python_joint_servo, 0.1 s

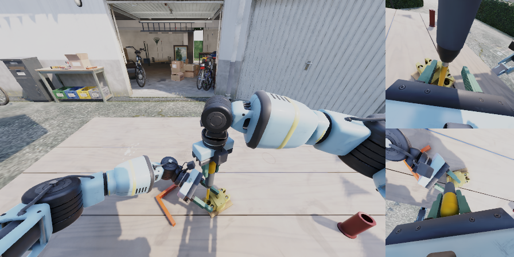R joints 123 22 -88 100 96 -93 49, 479 -58 210, 0 0 -100, 48 -88 0, 31. L joints 95 18 -94 71 -30 57 -100, 456 -73 69, -44 -84 -32, -88 47 -2, 60. Torso joints 394. Base. Camera 206 0 557, 83 0 -56, 0 -100 0
right.servo_j([2.154, 0.389, -1.538, 1.737, 1.672, -1.625, 0.853])
right.gripper.move(0.031)
left.servo_j([1.651, 0.319, -1.638, 1.247, -0.521, 1.003, -1.739])
left.gripper.move(0.060)
torso.move(0.394)
base.move(0.000, 0.000, 0.000)

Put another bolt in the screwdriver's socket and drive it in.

right.servo_j([2.149, 0.390, -1.542, 1.740, 1.664, -1.620, 0.854])
right.gripper.move(0.000)
left.servo_j([1.652, 0.314, -1.649, 1.237, -0.527, 1.007, -1.726])
